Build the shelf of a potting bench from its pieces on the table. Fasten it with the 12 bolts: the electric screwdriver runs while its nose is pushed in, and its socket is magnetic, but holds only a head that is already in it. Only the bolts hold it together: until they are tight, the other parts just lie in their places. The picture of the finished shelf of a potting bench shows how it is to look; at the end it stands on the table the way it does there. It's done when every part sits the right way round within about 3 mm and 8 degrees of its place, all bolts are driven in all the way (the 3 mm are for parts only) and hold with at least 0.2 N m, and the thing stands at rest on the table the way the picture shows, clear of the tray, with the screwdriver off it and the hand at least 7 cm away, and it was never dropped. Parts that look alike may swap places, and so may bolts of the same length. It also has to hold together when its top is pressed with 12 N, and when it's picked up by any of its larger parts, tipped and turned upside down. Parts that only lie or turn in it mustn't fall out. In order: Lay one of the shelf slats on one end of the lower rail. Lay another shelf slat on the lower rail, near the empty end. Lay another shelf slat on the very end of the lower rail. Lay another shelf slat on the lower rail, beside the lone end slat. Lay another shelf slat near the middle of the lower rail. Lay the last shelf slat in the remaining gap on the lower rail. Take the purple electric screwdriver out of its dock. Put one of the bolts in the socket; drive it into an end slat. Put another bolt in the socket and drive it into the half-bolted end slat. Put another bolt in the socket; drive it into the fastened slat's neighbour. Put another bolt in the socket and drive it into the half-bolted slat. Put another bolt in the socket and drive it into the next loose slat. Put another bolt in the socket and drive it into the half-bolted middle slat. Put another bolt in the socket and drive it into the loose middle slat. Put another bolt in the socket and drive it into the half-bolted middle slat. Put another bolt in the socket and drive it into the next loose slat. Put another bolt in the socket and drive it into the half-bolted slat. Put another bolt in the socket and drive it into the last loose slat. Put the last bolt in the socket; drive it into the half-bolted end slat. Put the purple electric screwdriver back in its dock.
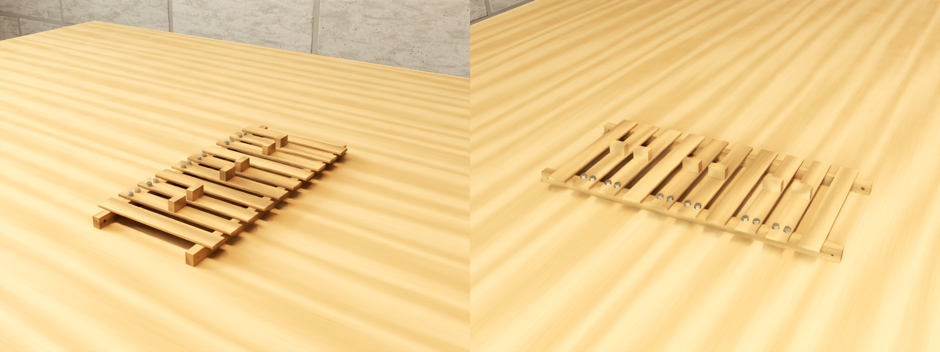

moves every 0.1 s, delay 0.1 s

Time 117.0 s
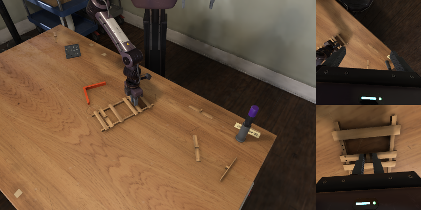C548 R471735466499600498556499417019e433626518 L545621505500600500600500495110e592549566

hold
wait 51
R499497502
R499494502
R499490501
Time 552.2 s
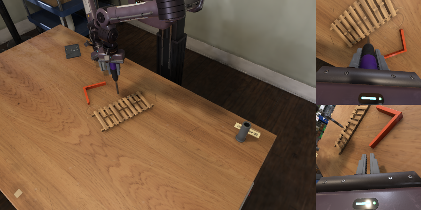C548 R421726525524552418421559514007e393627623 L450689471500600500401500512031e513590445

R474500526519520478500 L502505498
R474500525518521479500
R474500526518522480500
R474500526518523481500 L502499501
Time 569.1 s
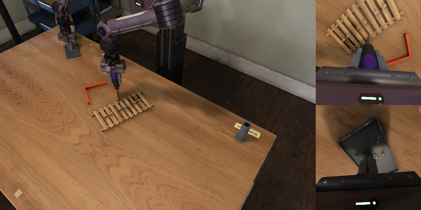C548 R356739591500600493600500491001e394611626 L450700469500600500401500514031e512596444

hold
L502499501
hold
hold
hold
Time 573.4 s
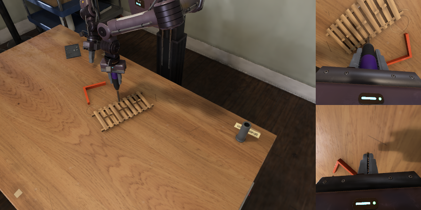C548 R402727542484590459538544581001e394614626 L450700469499600500401500513031e512597444

R533499467497480514500
R533499468497480514500e499539485
R533499468498480515500 Le497499502
R532498466498480516500
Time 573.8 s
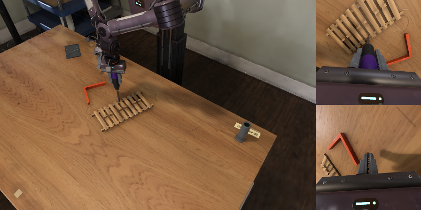C548 R416727527480584450502551586001e393630621 L450700469499600500401500513031e512597444

R532498467498481516500
R531499467498482517500
R531499467498482518500
R531499466499482518500
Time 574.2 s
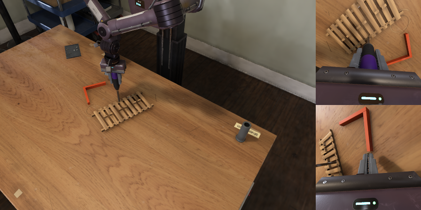C548 R429727512476578442465549580001e396650610 L450700469500600500401500513031e511596445

R530500465499483518500
R530500465499483518500
R530499465499484519500e518525453
R529500465500485519500
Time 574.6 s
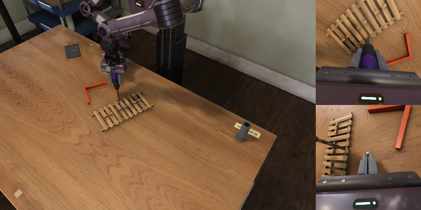C548 R442727496473570434434536566001e403667593 L450700469499600500401499513031e511596445

R528502464500485519500
R527503463500486518500
R523504462500488517500
R515506464500491513500
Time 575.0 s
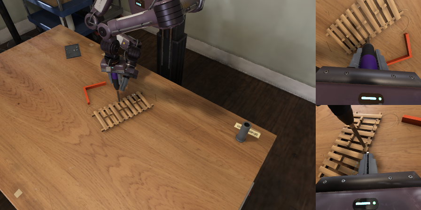C548 R454728480469562428414514548001e413675573 L450700469499600500401499513031e511596445

R507507469500493509500
R500507476500496505500 L501502501
R496506481
R496504488
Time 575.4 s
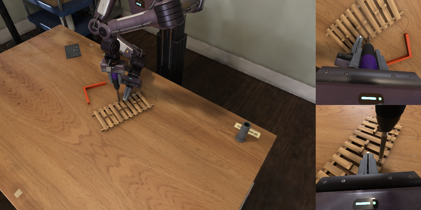C548 R458731466468557425408500539001e419676563 L450700469499600500401499513031e512596445

R497503494
R499504498
R500503500
R501503501
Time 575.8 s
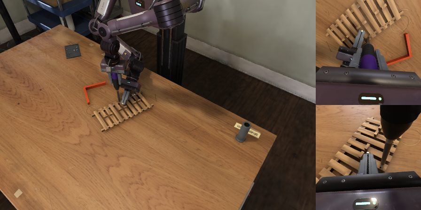C548 R456733462468557424408500539001e419677562 L450701469499600500401499513031e511596445

R500503502
R500503502
R500504502
hold
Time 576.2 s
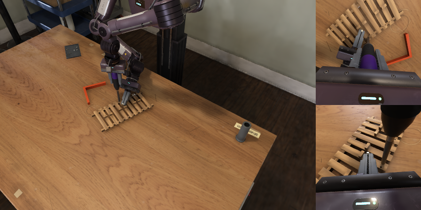C548 R456734462468556424408500539001e420677562 L450700469499600500401499513031e511596445

hold
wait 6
L501503501
L500504502
hold
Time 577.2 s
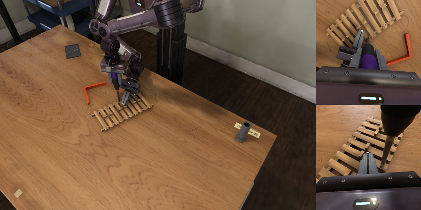C548 R456734462468556424408500539001e420677562 L450701469499600500401499513031e511596445

L501503501500501500500
L501503501
hold
hold
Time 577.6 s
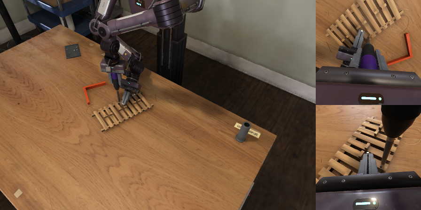C548 R456734462468556424408500539001e420677562 L450701469500600499401500514031e511596445

hold
L500503501
L500504501
hold
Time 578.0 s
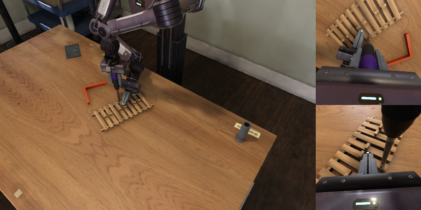C548 R456734462468556424408500539001e420677562 L450701469500600499401500514031e510596445

L501503501
L501503501
hold
hold
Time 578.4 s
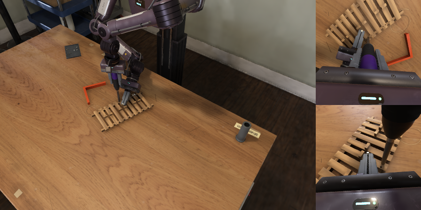C548 R456734462468556424408500539001e420677562 L450701469500600499401500514031e510596445

hold
hold
hold
L501503501
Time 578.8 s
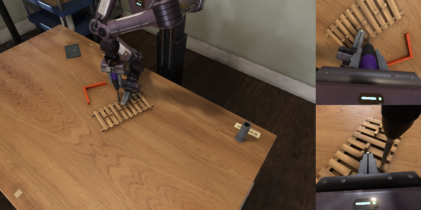C548 R456734462468556424408500539001e420677562 L450701469500600499401500514031e510596445

hold
hold
hold
hold
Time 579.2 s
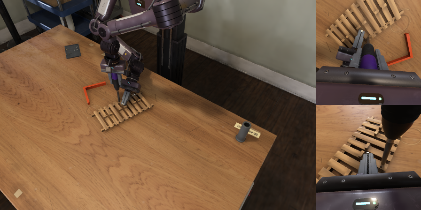C548 R456734462468556424408500539001e420677562 L450701469500600499401500514031e510596445

hold
hold
hold
hold
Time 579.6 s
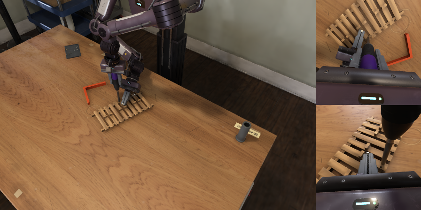C548 R456734462468556424408500539001e420677562 L450702469500600499401500513031e510597445

hold
L500503501
hold
hold
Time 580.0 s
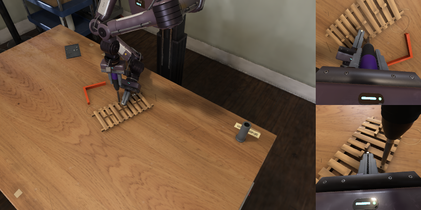C548 R456734462468556424408500539001e420677562 L450702469500600499401500514031e510597445

L501503501
hold
hold
L501504501
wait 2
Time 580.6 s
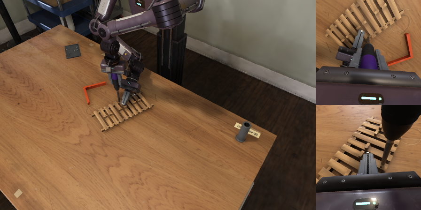C548 R456734462468556424408500539001e420677562 L450702469500600499401500514031e510597445

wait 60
L501502501
L501500501
L501499501
L501498501
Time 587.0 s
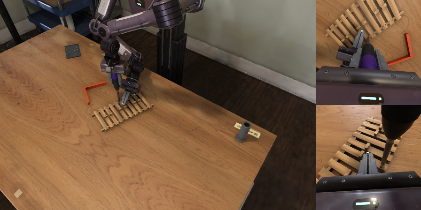C548 R456734462468556424408500539001e420677562 L450701469500600499401500514031e510596445

L501496501
L501493501
R500502502 L501488501
R500501501 L500485501
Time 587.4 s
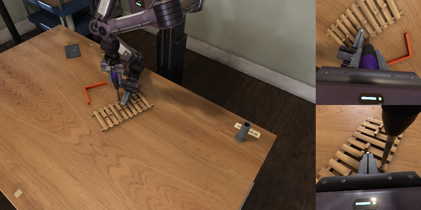C548 R456734462468556424408500539001e420677562 L450699469500600500401500514031e511596445

R500498501 L500486501
R500496501 L500488501
R501493501 L500487505500505500500
R504491503500499500500 L499484510500512500500
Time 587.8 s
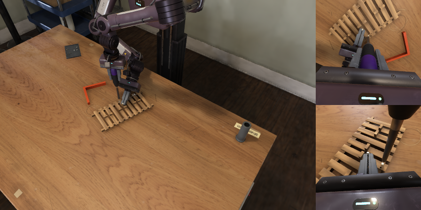C548 R456733462468557424408500539001e419677562 L450694469500600500401500515031e513593445

R510489510500498500500 L498483516500520500500
R517489517499496500500 L497484522500527500500
R521490527498491499500 L496486525500530500500e489485511
R521492535497487499500 L495488525500531500500
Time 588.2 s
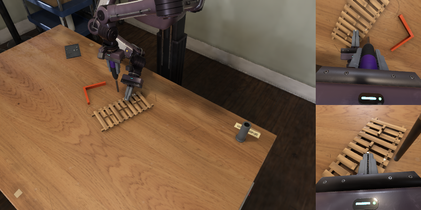C548 R462728467473557422406501534001e418676562 L449687477500600500412500547031e511588447

R514495539495483499500 L495489525500532500500
R506497539494481499500 L495489525500532500500
R497498537492480499500 L496491523500529500500
R489499533490480499500 L497493519500525500500
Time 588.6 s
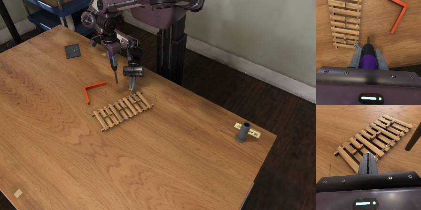C548 R466726483495551414400503508001e407671573 L447683487500600500444500583031e506582453

R481499529489481499500e465464524 L498498515500520500500
R474498524488482500500 L499502511500515500500
R470498515489485501500 L500504506500509500500
R470500506491489501500e489480519 L501504502
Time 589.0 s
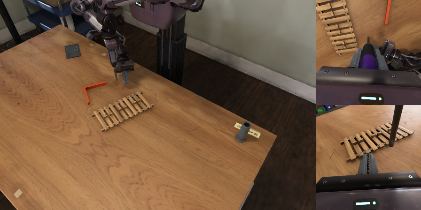C548 R457726495519536409402502480001e393657585 L446683493500600500469500595031e502580456

R474500498493493500500 L502503500
R480500494496496500500
R487499492
R494500493
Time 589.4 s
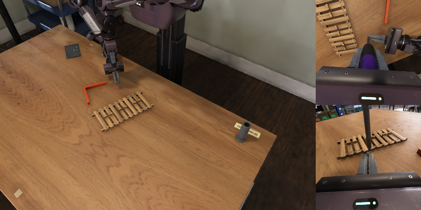C548 R446726494528528408404500471001e390650590 L446684493500600500471500596031e501581457

R498499496499500500500
hold
hold
R502500500
hold
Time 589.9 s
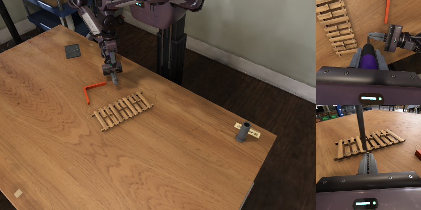C548 R445725493528527408404500471001e389650590 L446684493500600500471500596031e501581457

hold
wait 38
L501499500
L500501499
L499503499
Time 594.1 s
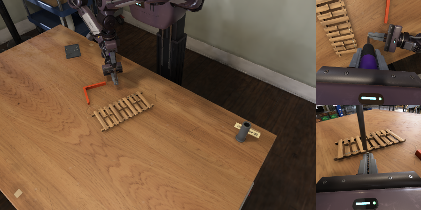C548 R445726493528527408404500471001e389650590 L446684493500600500470500596031e501581457

L499504499
R501499500 L500503500
L501502500
L502501500
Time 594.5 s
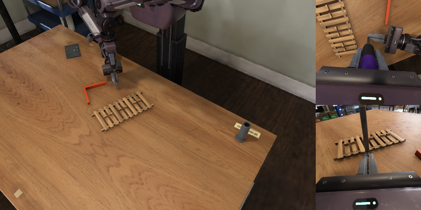C548 R445726493528527408404500471001e389650590 L445686493500600500470500596031e500582457

L502500500
hold
hold
L501500501
hold
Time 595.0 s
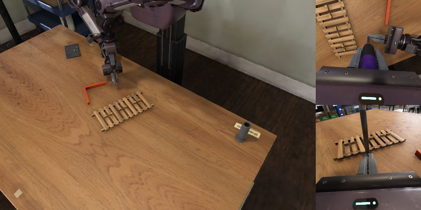C548 R445726493528527408404500471001e389650590 L445687493500600500470500596031e500583457

hold
R501498500 L502499500
hold
hold
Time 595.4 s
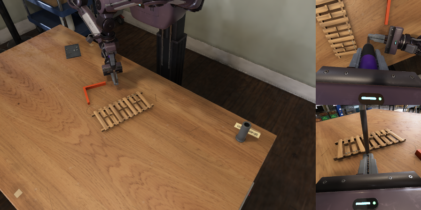C548 R445726493528527408404500471001e389650590 L445687493500600500470500596031e500583457

hold
hold
L501499501
L501499502
hold
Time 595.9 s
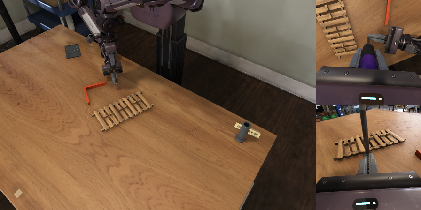C548 R445726493528527408404500471001e389650590 L445687493500600500470500596031e500583457

L501500501
hold
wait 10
L501499499
L501499498
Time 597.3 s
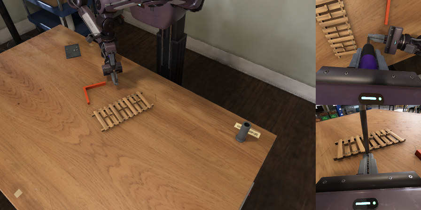C548 R445726493528527408404500471001e389650590 L444687493500600500471500596031e499583457

Le501498501
hold
hold
hold
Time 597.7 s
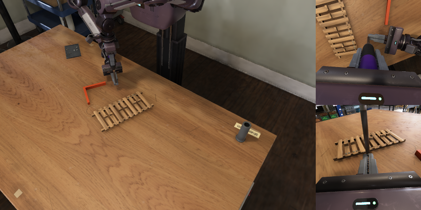C548 R445726493528527408404500471001e389650590 L444687493500600500470500596031e500582457

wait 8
L502500501500492501500
L502500501500479501500
L502500500500466500500
L502500499500456500500
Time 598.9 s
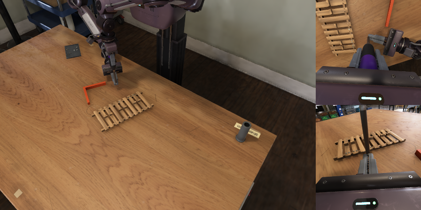C548 R445726493528527408404500471001e389650590 L445687493500600500456500590031e500583456

L502500499500451500500e501512494
L502499500500450500500
L502498500500453500500
L502499501500459500500
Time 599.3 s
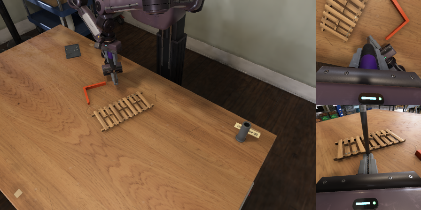C548 R445726493528527408404500471001e389650590 L445688493500600500408500540031e501589453

L502499500500469500500
L502499500500479500500e500499500
L502499500500492500500e499489504
L502498501500505500500
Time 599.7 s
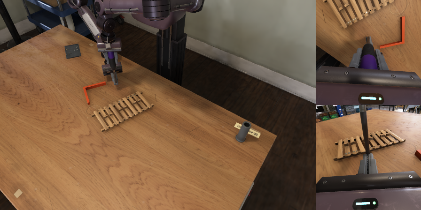C548 R445726493528527408404500471001e389650590 L445688492500600500400500492031e501592452

L502498501500508500500e499493504
hold
hold
L502498500500501500500
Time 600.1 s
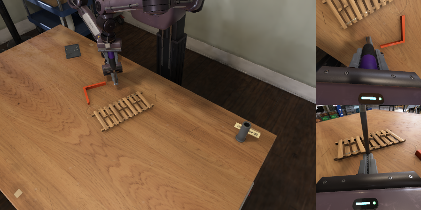C548 R445725493528527408404500471001e389650590 L445688493500600500400500498031e501589454

hold
hold
hold
hold
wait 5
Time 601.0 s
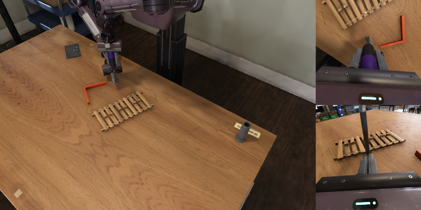C548 R445725493528527408404500471001e389650590 L445688493500600500400500498031e501588453

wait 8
R501500500500500501514
R501500500500500501508
hold
hold
hold
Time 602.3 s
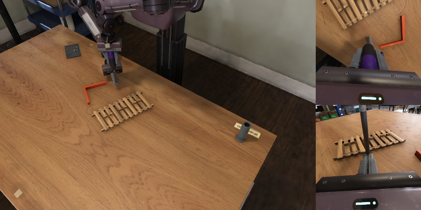C548 R445726493528527408404499470001e389650590 L445688493500600500400500498031e501588453

hold
hold
hold
R502499501
R501499503
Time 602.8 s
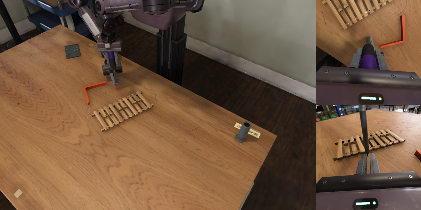C548 R445726493528527408404499471008e389650590 L445688493500600500400500498031e501588454

R500499505
R499499508
R497500513
R495500520 L501495500
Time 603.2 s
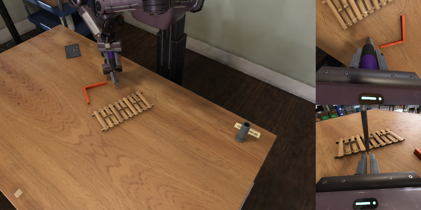C548 R444726496528527408404499470008e389649591 L445688493500600500400500498031e501588454

R491500527501500500500e500490522 L503493497
R483500534505500502500 L506493489500502500500
R476500539508499504500 L510496481500504500500
R471501539511499505500 L513500472500506500500
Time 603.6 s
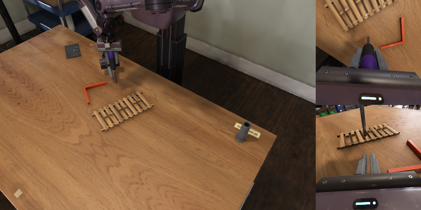C548 R438726509528533410404499470008e388644601 L446686489500600500400500501031e503587453

R468502537514500506500e502462537 L514504466500507500500
R467502536515499507500 L513505468500507500500
R466501536515499507500 L511506475500505501500
R466500536515499507500 L508507482499504501500
